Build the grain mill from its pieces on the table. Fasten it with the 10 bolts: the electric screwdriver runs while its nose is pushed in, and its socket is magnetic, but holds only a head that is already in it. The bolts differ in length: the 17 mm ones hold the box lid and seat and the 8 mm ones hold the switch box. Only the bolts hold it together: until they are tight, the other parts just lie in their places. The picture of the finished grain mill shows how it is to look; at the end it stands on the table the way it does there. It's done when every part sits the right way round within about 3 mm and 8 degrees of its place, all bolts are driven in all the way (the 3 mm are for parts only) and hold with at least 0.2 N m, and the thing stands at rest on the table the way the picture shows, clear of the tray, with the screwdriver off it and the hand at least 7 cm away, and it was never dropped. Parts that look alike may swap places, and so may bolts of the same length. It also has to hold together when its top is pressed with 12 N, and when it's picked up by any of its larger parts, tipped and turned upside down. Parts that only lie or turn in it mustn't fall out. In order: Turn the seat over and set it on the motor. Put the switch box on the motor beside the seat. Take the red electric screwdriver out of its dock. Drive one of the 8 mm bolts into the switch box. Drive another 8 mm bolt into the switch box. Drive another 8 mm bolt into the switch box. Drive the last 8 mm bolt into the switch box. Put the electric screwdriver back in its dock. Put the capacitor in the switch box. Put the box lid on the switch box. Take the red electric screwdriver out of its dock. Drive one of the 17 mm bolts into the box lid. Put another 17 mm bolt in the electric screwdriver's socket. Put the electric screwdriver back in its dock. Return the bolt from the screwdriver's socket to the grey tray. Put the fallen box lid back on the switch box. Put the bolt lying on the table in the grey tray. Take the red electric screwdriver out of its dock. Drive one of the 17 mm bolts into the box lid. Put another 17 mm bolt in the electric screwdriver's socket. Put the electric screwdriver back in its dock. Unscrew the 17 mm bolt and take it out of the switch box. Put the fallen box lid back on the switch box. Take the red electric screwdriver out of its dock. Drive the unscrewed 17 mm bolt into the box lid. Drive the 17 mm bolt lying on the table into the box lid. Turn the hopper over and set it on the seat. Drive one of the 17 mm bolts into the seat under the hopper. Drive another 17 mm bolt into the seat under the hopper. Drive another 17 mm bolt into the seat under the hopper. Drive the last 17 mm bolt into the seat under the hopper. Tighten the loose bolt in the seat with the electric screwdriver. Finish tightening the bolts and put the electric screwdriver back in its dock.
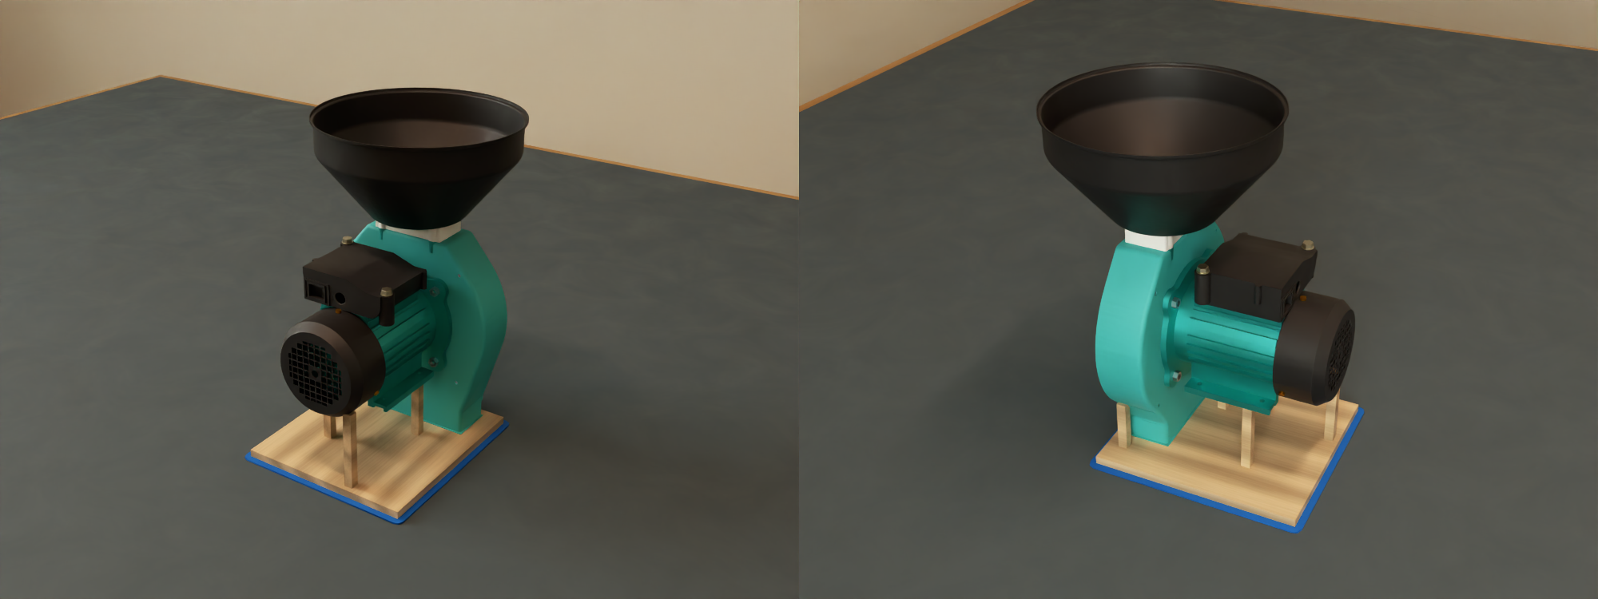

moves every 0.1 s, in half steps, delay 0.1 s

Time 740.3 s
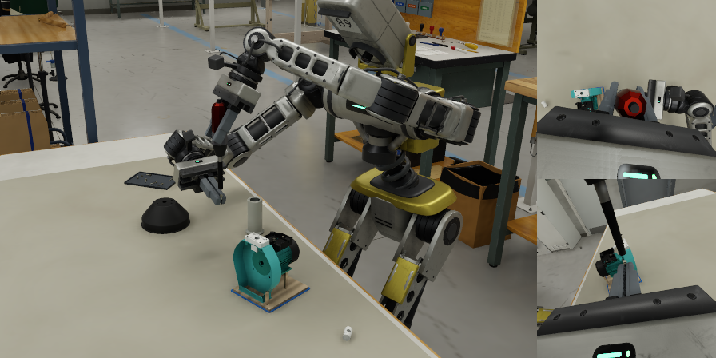C522 R475637551551531420416500446002e475645657 L472601549454586476454500589030e561575536

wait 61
L502502500
L502508500e504498496
L502514500
L500516500
R500500500 L500516500
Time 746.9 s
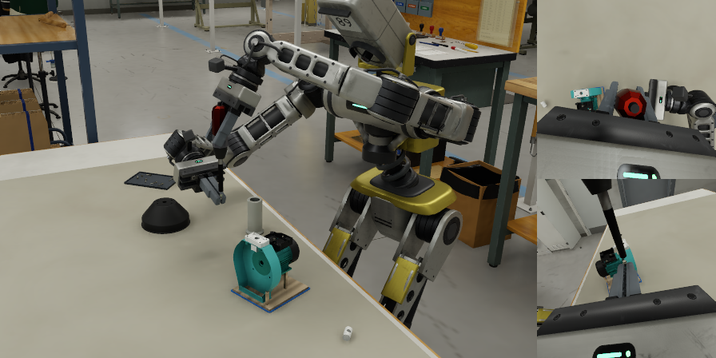C522 R475637551551531420416500446002e475645657 L472603549454586476454500589030e561575535

R500500500498500498500 L500512500
R500498500491500495500 L502510502
R502496498483500490509
R502494496476500485500
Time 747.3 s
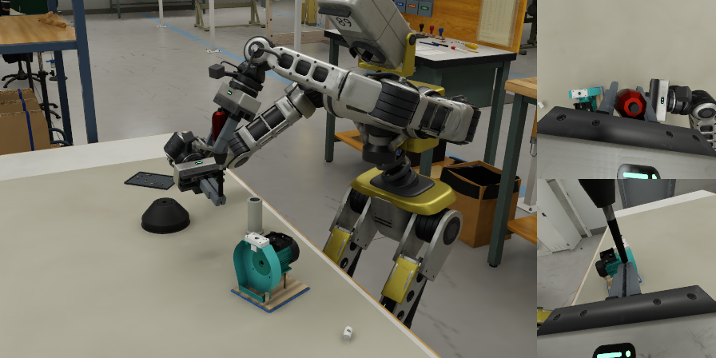C522 R475638551552526419416500446003e477647657 L472605549454585476454500589030e561577534

R502494496474500483500 L500504500
R500496498474500483500 L500506500
R502496498476500485500 L500510502
R502496498480500488500 L500512502
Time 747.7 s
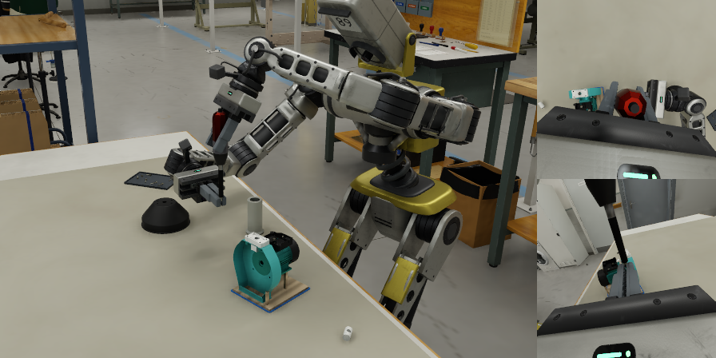C522 R476637550554504416416500446003e483654656 L472606549454585476454500589030e561577534

R500494500 L500512502
R500494500 L500512502
L500508500
L500502500
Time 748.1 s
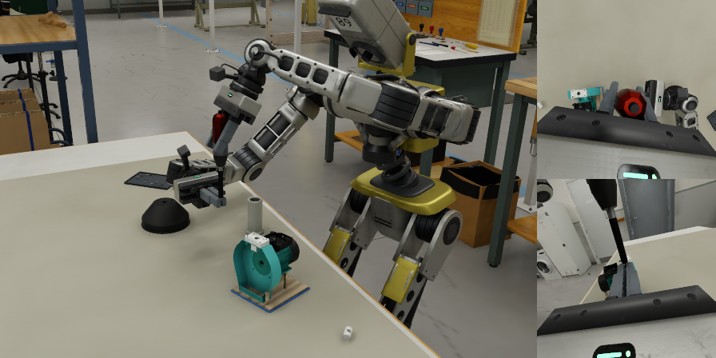C522 R476637550554498416416500446003e485655655 L472607549454585476454500589030e561577534

L500496500
L500494502
hold
L500500500
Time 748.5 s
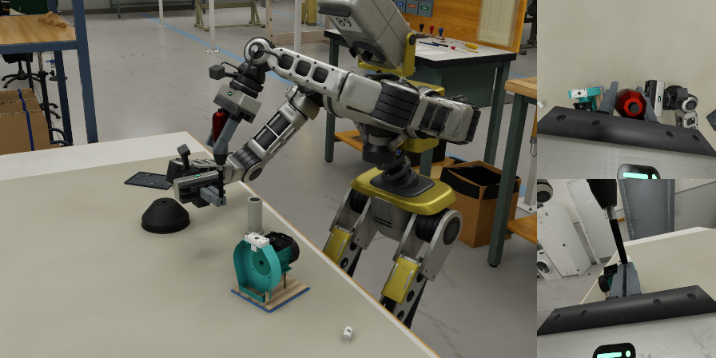C522 R476637550554497416416500446002e485655655 L472605549454585476454500589030e561577534

L500500500
hold
hold
hold
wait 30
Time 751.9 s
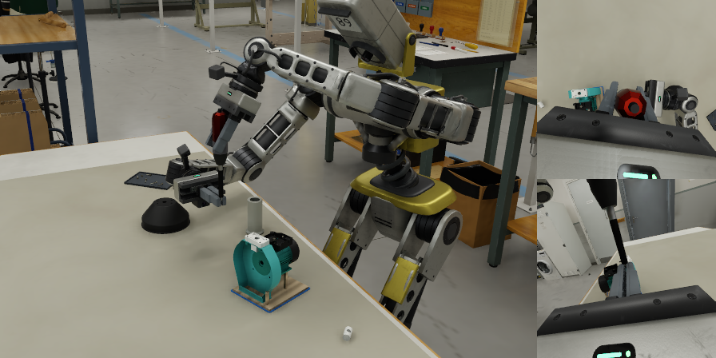C522 R476637550554497416416500446002e485655655 L472606549454586476454500589030e561577534

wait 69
R500500500500500500514
R500500500500500500507
R500500500500500500497
R500500500500500500497
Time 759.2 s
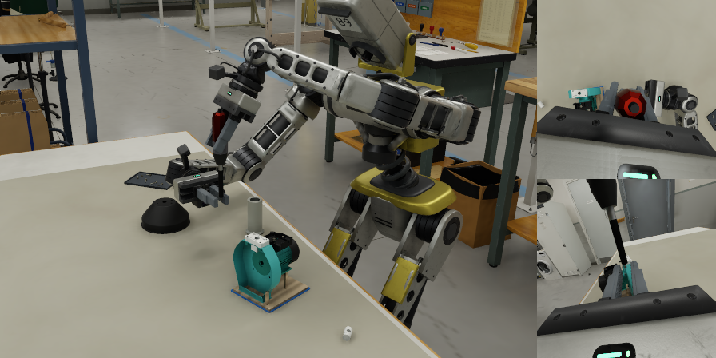C522 R476637550554497416416500446009e485655655 L472606549454586476454500589030e561577534

hold
hold
R502500500500500500509
hold
hold
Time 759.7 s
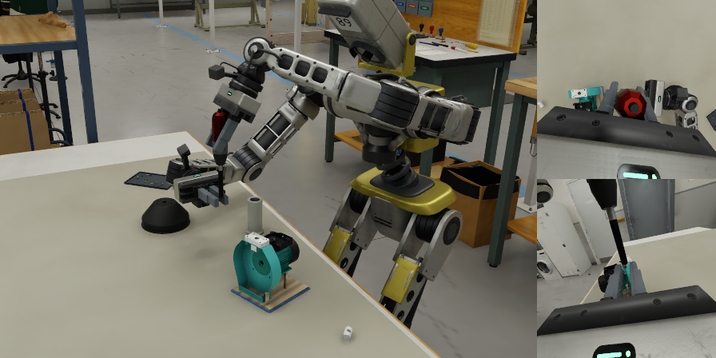C522 R476637550554497416416500446012e485655655 L472606549454586476454500589030e561577534

R500500502500500500497
L500496500
R496500504 L504494498
R495500509 L510492497
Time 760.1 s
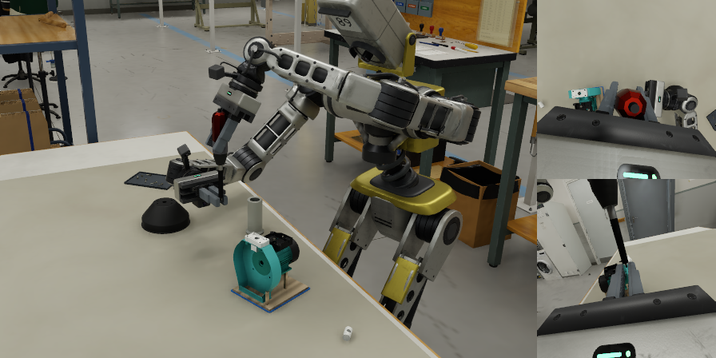C522 R476637550554497416416500446008e485655655 L472605549454586476454500589030e561577534

R488502520500500502500 L523498487
R480504533503500506500 L540506477
R474508549506500513500 L555518467e553508455
R467512564507498521500 L568530460
